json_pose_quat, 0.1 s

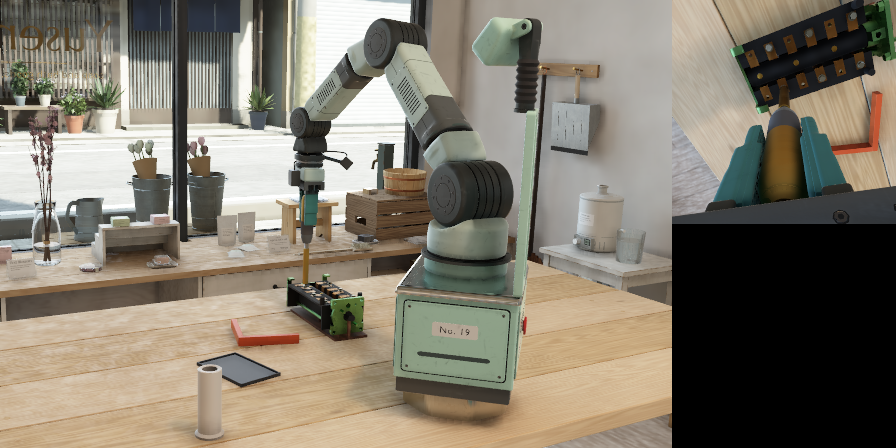R 405 -382 239, 0 0 -100, -53 85 0, 30. Camera -153 1513 623, 25 -95 -20, -97 -26 3
{"arm": {"position": [0.405, -0.382, 0.239], "rotation": [0.000, -0.278, 0.961, 0.001], "gripper": 0.030}}

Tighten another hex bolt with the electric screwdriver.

{"arm": {"position": [0.406, -0.383, 0.237], "rotation": [0.000, -0.277, 0.961, 0.001], "gripper": 0.020}}
